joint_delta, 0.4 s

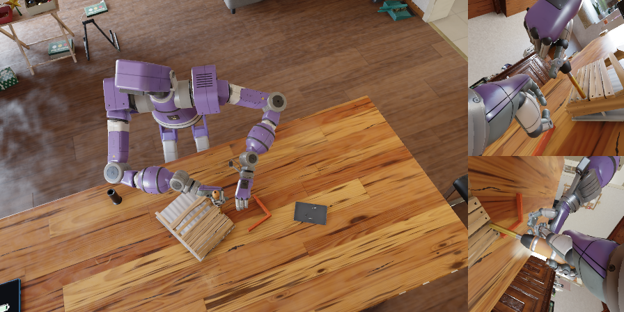R joints 85 13 -76 97 34 -31 -53, 535 207 961, 85 39 -36, -44 90 -5, 0, tips 66 96 78, 21 31 75, 5 28 62, -11 27 53. L joints 16 69 -15 122 9 -25 55, 487 277 866, 44 -11 -89, -86 23 -45, 2, tips 17 -34 106, 18 -60 108, 6 -43 74, -10 -40 66. Torso joints 419. Base. Camera 1186 303 2397, -54 -2 -84, 8 99 -7

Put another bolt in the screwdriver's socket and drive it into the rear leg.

R503501501504502495501500t498500501i500500494m501502497r500503497 L499499501501499500500501t500500500i500500500m500500500r500500500 B500500500
